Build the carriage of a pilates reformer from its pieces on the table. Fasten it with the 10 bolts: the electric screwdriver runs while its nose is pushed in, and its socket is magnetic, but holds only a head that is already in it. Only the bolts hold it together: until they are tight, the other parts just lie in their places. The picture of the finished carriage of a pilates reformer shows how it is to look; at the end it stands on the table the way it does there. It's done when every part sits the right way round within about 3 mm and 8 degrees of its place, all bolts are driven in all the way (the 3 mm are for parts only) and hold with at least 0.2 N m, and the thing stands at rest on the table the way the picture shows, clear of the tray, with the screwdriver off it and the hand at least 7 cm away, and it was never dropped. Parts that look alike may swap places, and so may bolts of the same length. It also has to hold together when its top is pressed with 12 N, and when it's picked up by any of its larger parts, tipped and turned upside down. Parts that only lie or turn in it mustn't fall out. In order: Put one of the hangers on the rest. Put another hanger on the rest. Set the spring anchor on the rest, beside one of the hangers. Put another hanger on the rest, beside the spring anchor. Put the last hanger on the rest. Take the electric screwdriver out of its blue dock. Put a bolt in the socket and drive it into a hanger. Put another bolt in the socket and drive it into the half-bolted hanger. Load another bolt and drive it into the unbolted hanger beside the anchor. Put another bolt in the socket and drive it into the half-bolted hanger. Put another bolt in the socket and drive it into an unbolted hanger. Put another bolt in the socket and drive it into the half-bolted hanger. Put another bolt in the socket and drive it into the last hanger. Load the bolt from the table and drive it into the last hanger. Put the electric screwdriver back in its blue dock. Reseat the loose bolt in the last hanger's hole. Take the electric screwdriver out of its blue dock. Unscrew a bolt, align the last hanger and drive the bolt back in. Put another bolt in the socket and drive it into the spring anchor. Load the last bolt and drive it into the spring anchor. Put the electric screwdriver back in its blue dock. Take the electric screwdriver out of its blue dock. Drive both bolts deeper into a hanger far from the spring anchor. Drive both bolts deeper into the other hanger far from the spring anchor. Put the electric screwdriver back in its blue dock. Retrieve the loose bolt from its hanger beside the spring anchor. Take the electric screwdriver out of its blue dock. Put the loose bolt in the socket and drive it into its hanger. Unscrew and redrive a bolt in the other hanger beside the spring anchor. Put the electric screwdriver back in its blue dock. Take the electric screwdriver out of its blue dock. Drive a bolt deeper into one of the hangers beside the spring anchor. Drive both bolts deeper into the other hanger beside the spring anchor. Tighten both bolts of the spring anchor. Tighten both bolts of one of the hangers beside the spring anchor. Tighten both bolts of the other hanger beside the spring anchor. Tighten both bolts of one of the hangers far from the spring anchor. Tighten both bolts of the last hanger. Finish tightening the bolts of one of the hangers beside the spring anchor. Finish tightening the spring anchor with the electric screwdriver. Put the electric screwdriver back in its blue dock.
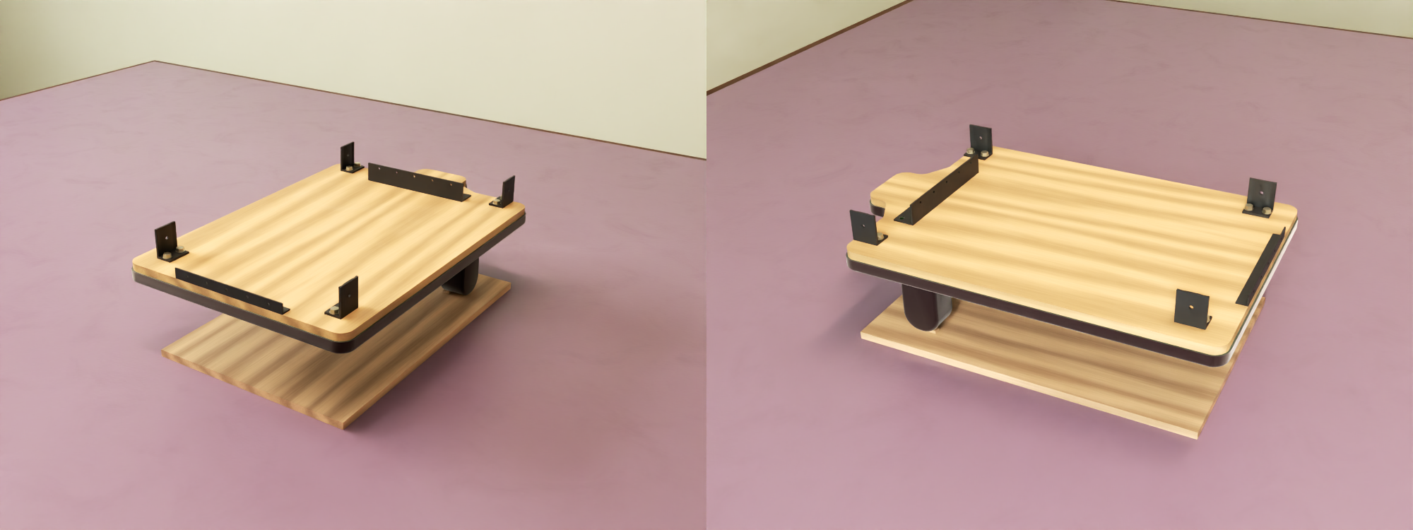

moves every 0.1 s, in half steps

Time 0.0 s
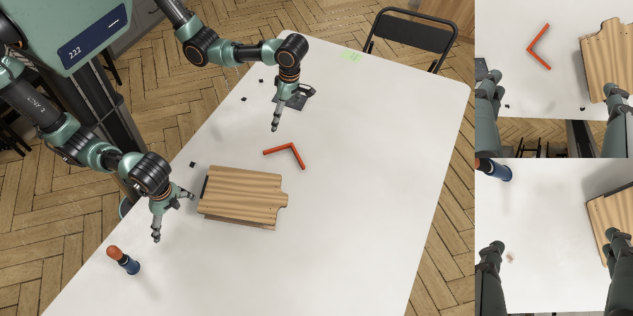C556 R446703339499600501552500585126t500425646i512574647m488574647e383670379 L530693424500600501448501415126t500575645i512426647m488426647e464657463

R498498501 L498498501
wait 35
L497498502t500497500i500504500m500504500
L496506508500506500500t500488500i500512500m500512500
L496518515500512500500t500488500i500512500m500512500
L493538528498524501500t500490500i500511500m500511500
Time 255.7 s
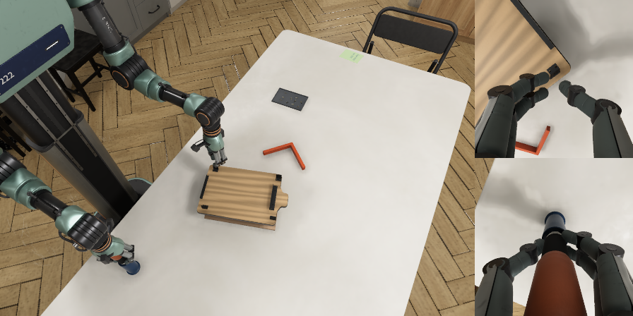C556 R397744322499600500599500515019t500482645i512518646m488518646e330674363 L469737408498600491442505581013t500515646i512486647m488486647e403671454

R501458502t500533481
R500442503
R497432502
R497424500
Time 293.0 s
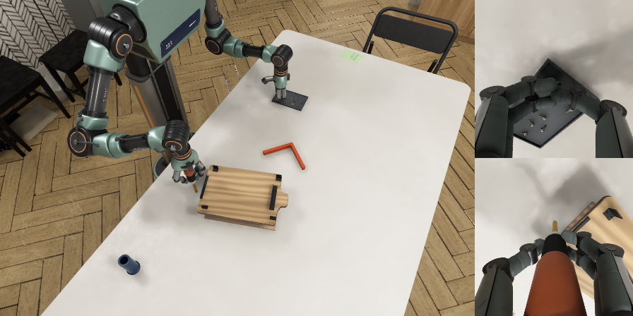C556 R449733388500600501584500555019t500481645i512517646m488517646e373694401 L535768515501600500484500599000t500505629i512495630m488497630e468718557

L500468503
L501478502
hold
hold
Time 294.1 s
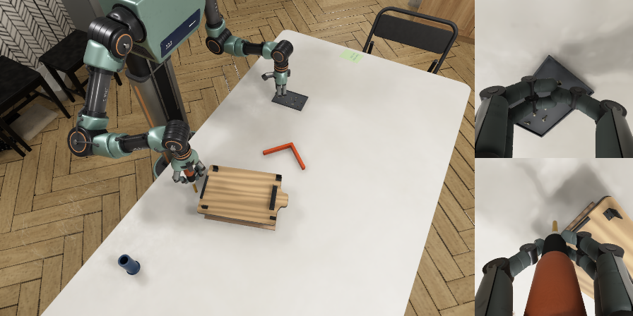C556 R449733388500600501584500555019t500481645i512517646m488517646e373694401 L535764515501600500484500599000t500505629i512495630m488497630e469718557

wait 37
Rt500532484
hold
hold
R495494506500498500500 L500498497497498500500
R491490514500492500500 L504496485494494502500
R485482521500488500500 L508490467490488503500
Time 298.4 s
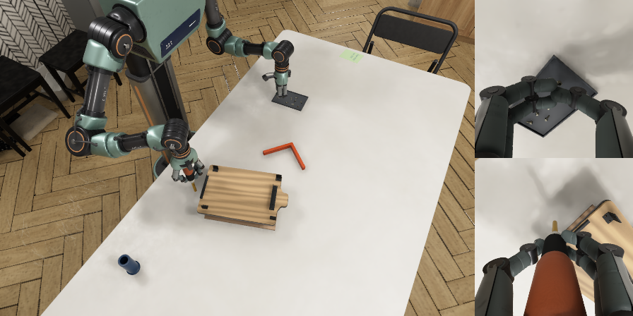C556 R448732389500600501582500558019t500481646i512517646m488517646e372693401 L536763513500600498482502598000t500505629i512495630m488497630e470718556

R484470519500484500500 L513486443485482506500
R486456505500488500500 L517480423477474509500
R497442485 L523472411474470512500
R510430463500504500500 L526466401472466516500
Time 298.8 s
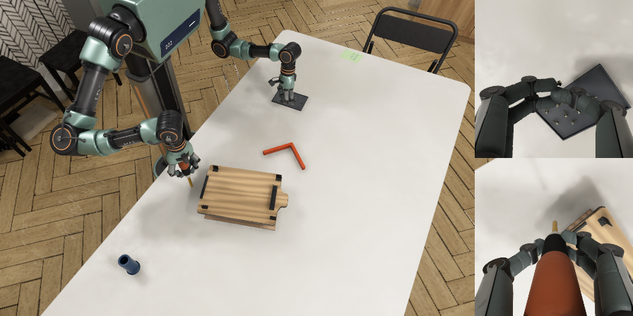C556 R446723388500600501578500563019t500481646i512517646m488517646e369682393 L540759496495598482463515592000t500505629i512495630m488497630e476717549

R522426449502512499500t500532483 L524464401473468517500
R534432445501516494500 L521466400471468519500
R548448450503516488500 L519472401473468520500
R565468460507514482500 L517480403472468523500
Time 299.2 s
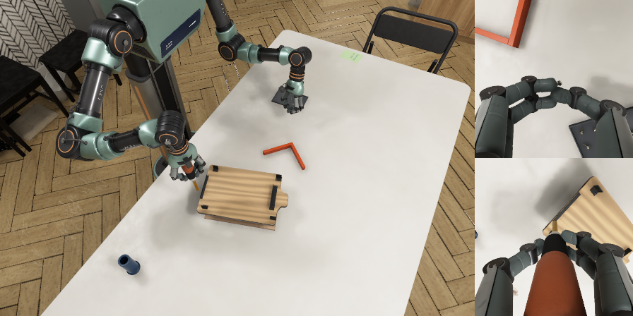C556 R455711377505600503584494554019t500481646i512517646m488517646e376679388 L544753475488592462441524577000t500505629i512495630m488497630e484714539

R582486469508514477500 L515488399473468527500
R596498481509510476500 L514492400474466529500
R603500491509508476500 L513490396475464531500
R606498499509506476500 L513486396476464535500
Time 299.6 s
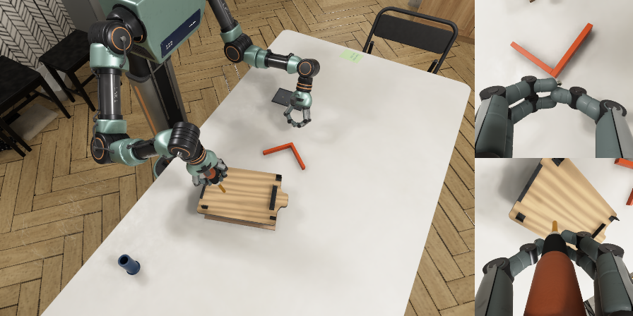C556 R475711373522597510585476547019t500481646i512517646m488517646e394691392 L547751452481580443419520556000t500505629i512495630m488497630e491709530

R604496506509504478500 L512482399477464537500
R602494514510500480500 L511476400480462540500
R604492523509498481500 L507472395480460544500
R601488530508498484500 L506470396481458549500
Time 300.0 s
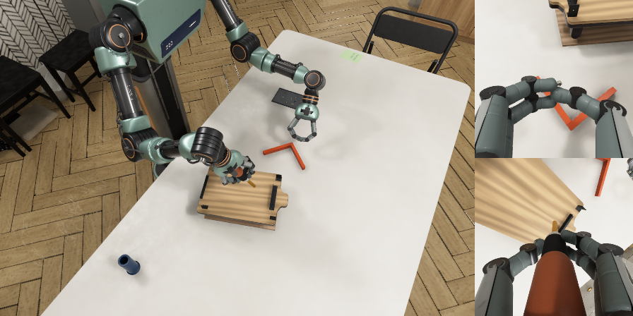C556 R497711376535592517581461545019t500481646i512517646m488517646e414697399 L549746430476564427405499530000t500505628i512495630m488497630e498702521

R599484536508496484500 L503468396484454552500
R595480541508494487500 L503470406486456552500
R592478547506492488500 L501470414489460553500
R588474552506490491500 L504474438492466543500
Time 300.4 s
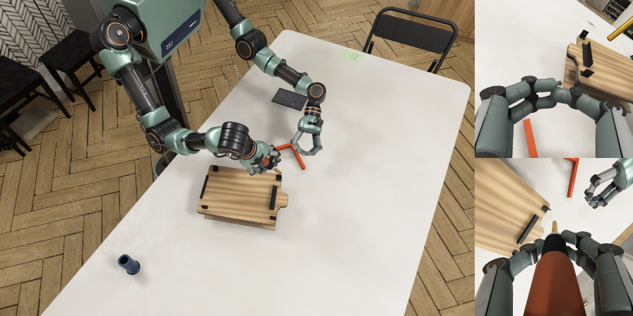C556 R517708384541588524575452546019t500481646i512517646m488517645e433696407 L550740411478549416407464503000t500505628i512495630m488497630e504692512

R582474554506490491500 L501480462494476529500
R575478554504490492500 L500486483497486517500
R562490551502492493500
R548504542502494496500 L497494502
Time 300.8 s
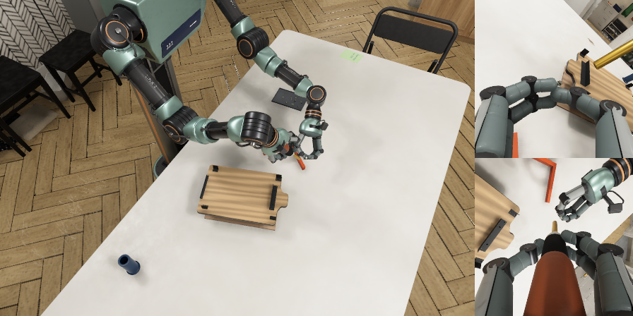C556 R532705394544585530569447549019t500481646i512517646m488517645e446693414 L551738407480546413411454496000t500505628i512495630m488497630e505689509

R531516529
R519520519i500475489
R510516510499500498500
R504508505
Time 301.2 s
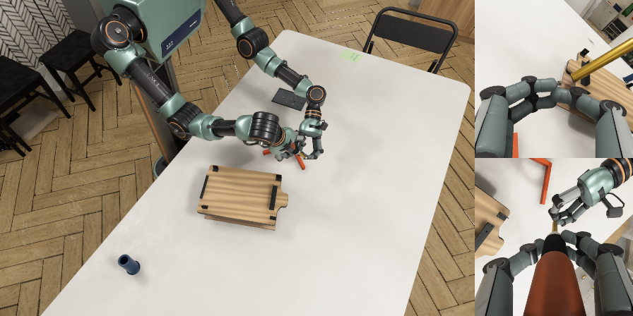C556 R536709397544585530569447550019t500481646i512517646m488517645e449693418 L551738406481546413411455496000t500505628i512495630m488497630e505689509

hold
hold
hold
hold
hold
hold
hold
hold
hold
hold
Rm500473486
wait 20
R500498503
R500500503
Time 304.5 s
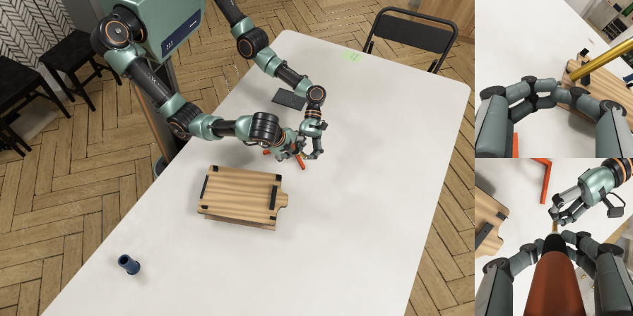C556 R536710397544585530569447550019t500481646i512517646m488517646e449693418 L551738406481546413411455496000t500505628i512495630m488497630e505689509

R502504503
R504506505
R504506505
R501504504
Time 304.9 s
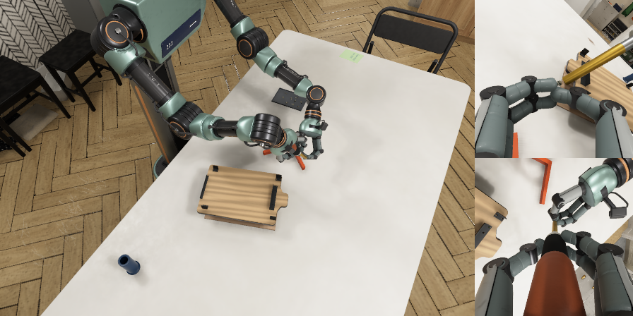C556 R537711398544585530568447550019t500481646i512517646m488517646e449693419 L551738406481546413411455496000t500505628i512495630m488497630e505689509

R501502504
R501500504
R501500504
hold
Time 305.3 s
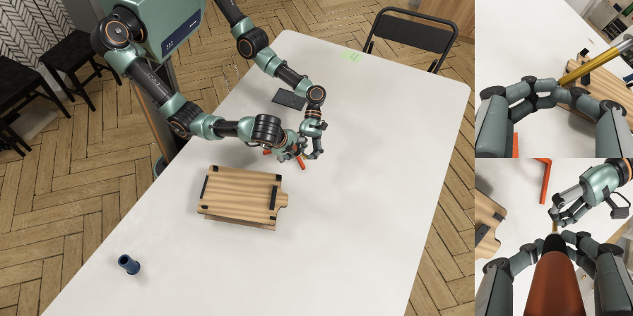C556 R538712398544585530568447550019t500481646i512517646m488517645e449693419 L551738407481546413411455496000t500505628i512495630m488497630e505689509

R500498503496492498500
R500498503482466489500
R500498503467438479500
R498498501461426474500
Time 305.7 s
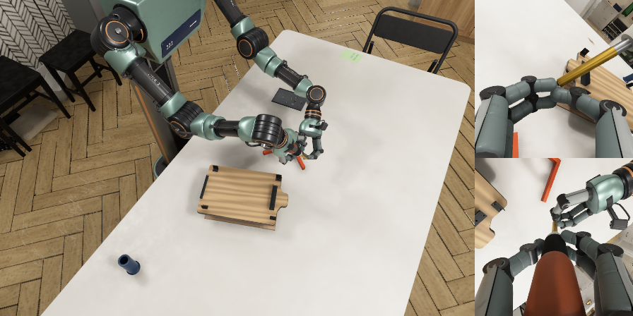C556 R538713398544585530552449569019t500481646i512517646m488517645e450693420 L551738407481546413411455496000t500505628i512495630m488497630e505689509

R498496501470440480500
R498498504496492498500
R498498504522542516500
R498498504538570524500
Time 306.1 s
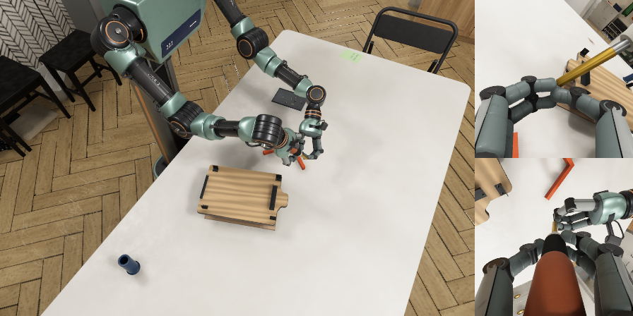C556 R538713398544585530542452577019t500481646i512517646m488517645e450693420 L551738407481546413411455496000t500505628i512495630m488497630e505689509

R498496504542576526500
R496496505540578527500
R495496504540576527500
R498498504539576526500
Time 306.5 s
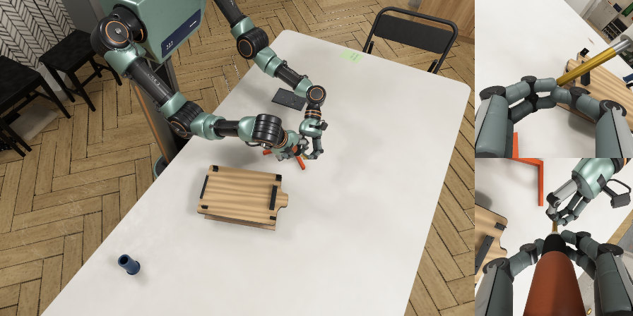C556 R538713398544585530581448527019t500481646i512517646m488517645e449694420 L551738407481546413411455496000t500505628i512495630m488497630e505689509

R498498504533560521500
R498498504505508504500
R498498501477456485500 L497494502
R498498501462428476500
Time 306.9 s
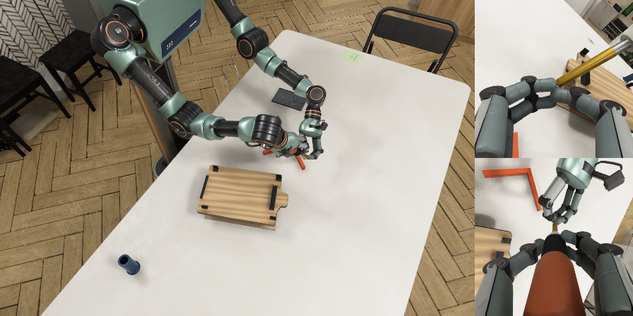C556 R538713398545584530585450515019t500481646i512517646m488517645e449694420 L551738407481546413411455496000t500505628i512495630m488497630e505689509

R497496502463430477500
R497494502478458487500
R497492502 Li500502499
R494492502
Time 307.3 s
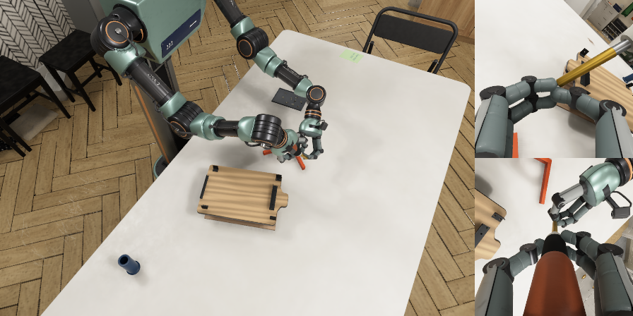C556 R538713398544585530569447550019t500481646i512517646m488517645e449694420 L551738406481546413411455496000t500505628i512495630m488497630e505689509

R496492501
hold
Lt500498499m500503499
Lt500497498i500502499
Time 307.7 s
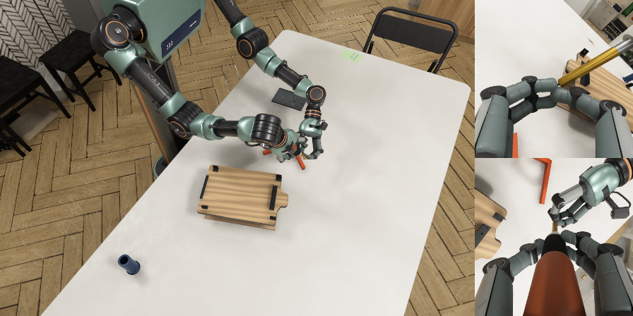C556 R538712398544585530569447549019t500481646i512517646m488517646e449694420 L551738406481546413411455496000t500505628i512496630m488497630e505689509

R497494502500498500500
Lm500503498
Li500502499
hold
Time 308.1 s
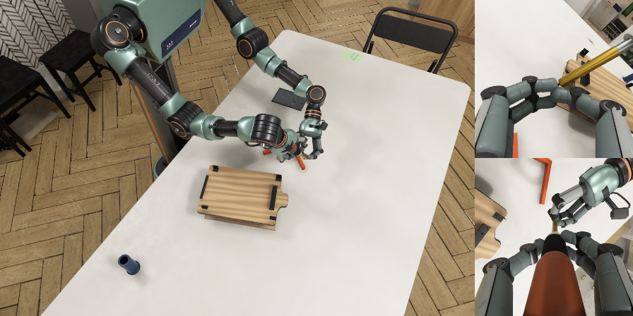C556 R538712398544585530568447550019t500481646i512517646m488517646e449693419 L551738406481546413411455496000t500505628i512496630m488497630e505689509

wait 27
Rm500474486
hold
hold
hold
hold
hold
Lt500498499i500500499m500501499
Lt500504500i500496500m500496500
Lt500509501i500492501m500491501
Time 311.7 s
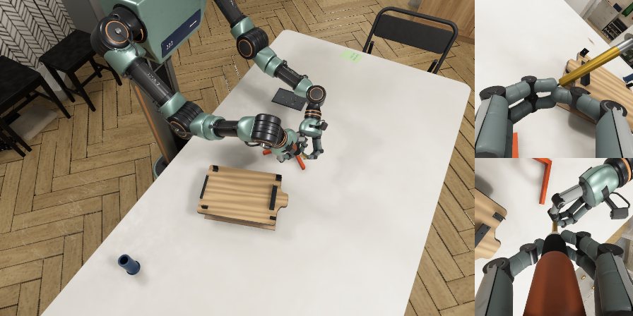C556 R538712398544585530568447550019t500481646i512517646m488517645e449693419 L551738406481546413411455496000t500506628i512494629m488495630e505689509

Lt500509501i500491501m500490501
Rt500533482 L497496502t500507501m500493501
Lt500505500
Lt500503500i500499500
Lt500501500
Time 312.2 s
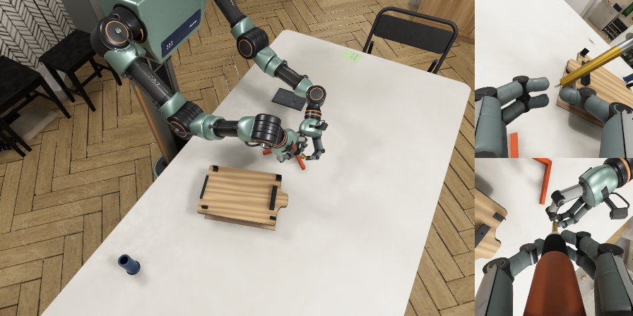C556 R538712398544585530568447550019t500481646i512517646m488517645e449693419 L551738406481546413411455496012t500516629i512487631m488487631e505689509

R497494500 L497500510500504493500t500499501
R494490495498502501500 L497504520500510483500t500499500
R487486482495504506500 L500516537501522464500t500499500
R481484464491506512500 L503526555501534447500
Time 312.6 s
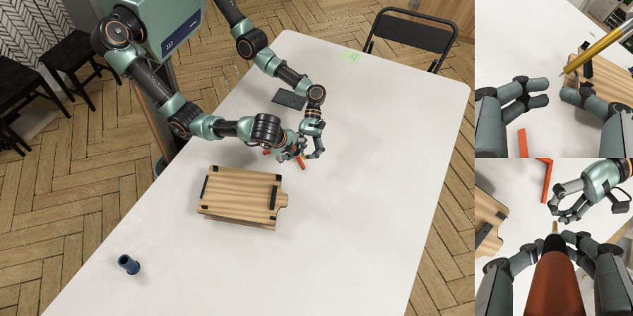C556 R537711396543586529570449550019t500481646i512517646m488517645e449693418 L551740410480549415406467503011t500515629i512487631m488487631e504691510

R474486442487508520500 L507536574502546432500
R469490424483512527500 L509544590503556420500
R460496413481514531500 L508544598507562418500
R455500409479514533500 L505542601507564422500
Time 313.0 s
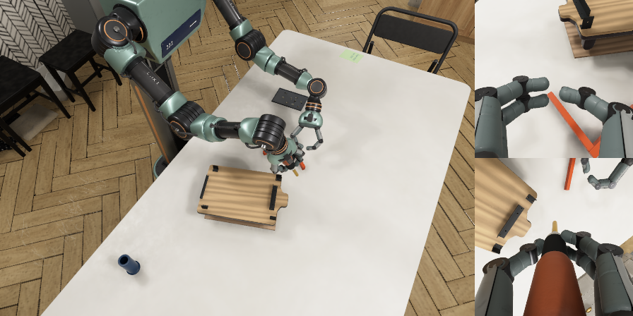C556 R530710381529594517581467548019t500481646i512517646m488517645e452686412 L553749426479562424409516538011t500515629i512487631m488487631e503697518

R451506410479514535500 L502538603510566426500
R449512418481514534500 L499534603509566431500
R453516433483514530500 L500530604511568434500
R459516448486510525500 L501528606513568440500
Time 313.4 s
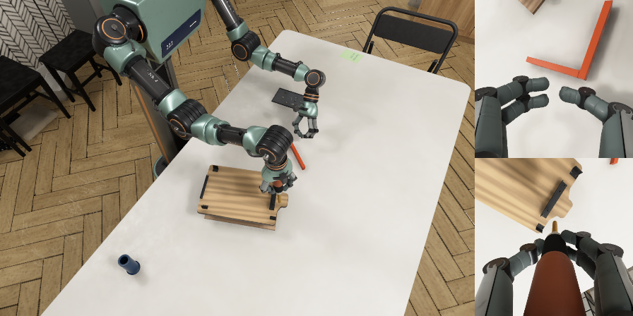C556 R520713364507600502590493543019t500481646i512517646m488517645e454678407 L554757448481576438453548574011t500515629i512487631m488487631e498705527

R472512469490506517500 L500524602517568445500
R484508485 L497524604518568450500
R492504496497502502500 L497518607520570453500
L495512611521572457500
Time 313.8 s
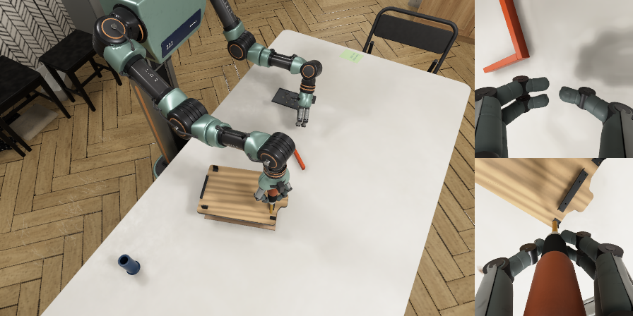C556 R516716359499600498592502540019t500481646i512517646m488517645e455677406 L554762469486589456511545589011t500515629i512487631m488487631e493710536

Rm500474487 L494506609523572463500
L492502608525572467500
R500496503 L490494604526572471500
L487490604527570475500
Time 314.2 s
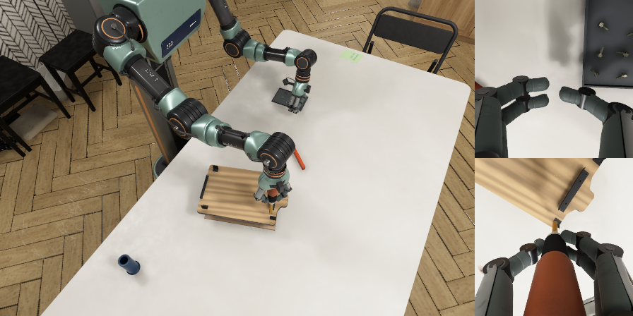C556 R516716359499600498592502540019t500481646i512517646m488517645e455677406 L552763492492597478562522575011t500515629i512487631m488487631e488713545

L487488597526566481500
L487486587525558484500
L488486564520544490500
L490490544514530495500
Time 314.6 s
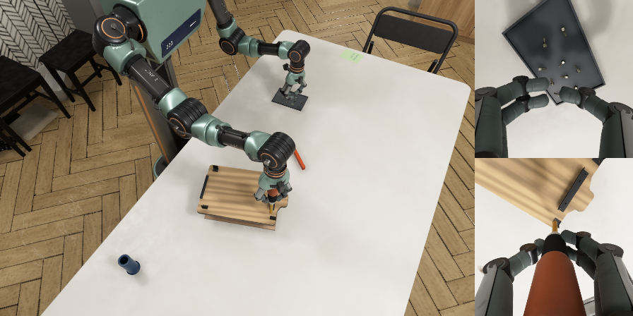C556 R516716359499600498592502540019t500481646i512517646m488517645e455677406 L550761510498600496589503546011t500515629i512487631m488487631e484716552

L494494522508516497500
hold
L498498501
L498498501
